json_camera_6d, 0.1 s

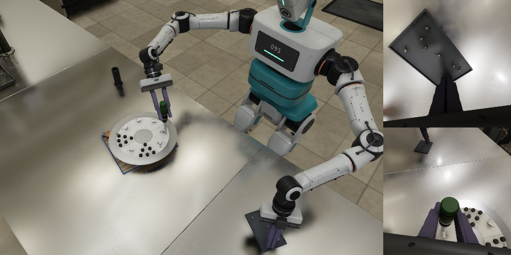R -111 -49 1159, 25 96 11, -93 27 -26, 30. L 281 413 979, -8 87 49, 98 15 -11, 2. Base. Camera 1025, 1 -65 -76
{"right": {"position": [-0.111, -0.049, 1.159], "rotation": [0.278, 0.037, -0.960, -0.927, 0.274, -0.258], "gripper": 0.030}, "left": {"position": [0.281, 0.413, 0.979], "rotation": [0.174, -0.470, 0.865, 0.981, 0.155, -0.113], "gripper": 0.002}, "base": [0.000, 0.000, 0.000]}

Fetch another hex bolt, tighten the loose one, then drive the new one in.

{"right": {"position": [-0.111, -0.045, 1.163], "rotation": [0.279, 0.040, -0.959, -0.926, 0.274, -0.258], "gripper": 0.000}, "left": {"position": [0.280, 0.414, 0.980], "rotation": [0.175, -0.471, 0.865, 0.981, 0.153, -0.115], "gripper": 0.000}, "base": [0.000, 0.000, 0.000]}
